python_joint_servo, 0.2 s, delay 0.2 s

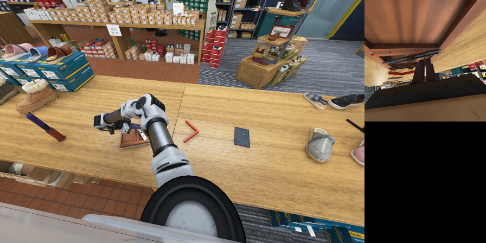R joints -26 91 -123 69 -105 95 143, 696 384 54, 49 -51 -71, 72 70 0, 6. Torso joints 678. Base. Head 9 50. Camera 246 12 705, 64 10 -77, 16 -99 0
arm.servo_j([-0.446, 1.594, -2.153, 1.202, -1.825, 1.651, 2.494])
arm.gripper.move(0.006)
torso.move(0.678)
base.move(0.000, 0.000, 0.000)
head.move(0.156, 0.871)

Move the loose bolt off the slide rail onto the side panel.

arm.servo_j([-0.438, 1.608, -2.147, 1.221, -1.819, 1.661, 2.496])
arm.gripper.move(0.000)
